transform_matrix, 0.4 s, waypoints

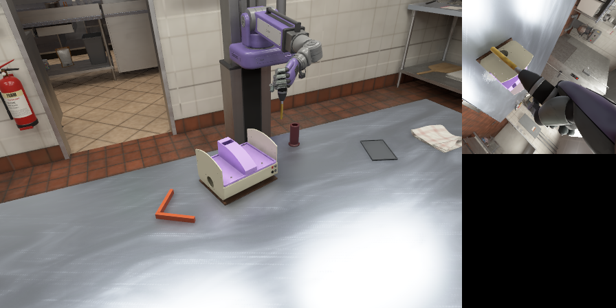R 593 -228 297, -33 -92 -19, 93 -29 -23, 0, tips 36 65 102, 19 31 75, 6 29 74, -8 26 68, -19 29 65. Base. Camera 1608 -723 711, -80 27 -53, 35 93 -6
matrix: -0.160 0.929 -0.333 0.593 0.254 -0.287 -0.923 -0.228 -0.954 -0.232 -0.190 0.297; gripper: 0.000; thumb: 0.036 0.065 0.102; index: 0.019 0.031 0.075; middle: 0.006 0.029 0.074; ring: -0.008 0.026 0.068; little: -0.019 0.029 0.065
base: 0.000 0.000 0.000

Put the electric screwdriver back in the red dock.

matrix: -0.125 0.876 -0.466 0.567 0.279 -0.420 -0.864 -0.140 -0.952 -0.238 -0.192 0.270; thumb: 0.034 0.070 0.099; index: 0.020 0.031 0.056; middle: 0.006 0.029 0.072; ring: -0.009 0.028 0.057; little: -0.015 0.030 0.062
